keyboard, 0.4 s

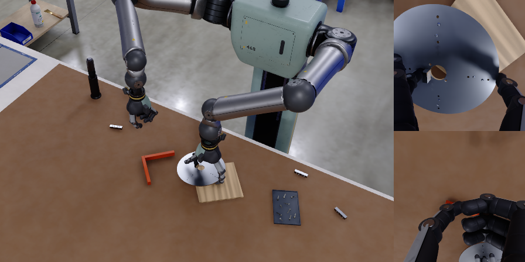R -189 1345 1292, 0 100 0, 74 0 68, 0, tips 0 -1 145, 23 11 108, 0 11 108, -23 11 108. L 75 1398 1111, 1 100 3, 75 1 -66, 106, tips 0 64 145, 23 -87 141, 0 -60 147, -23 -87 141. Base. Camera 1477, 2 73 68, 100 -2 0

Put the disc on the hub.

L> d12 s15 e16 x14
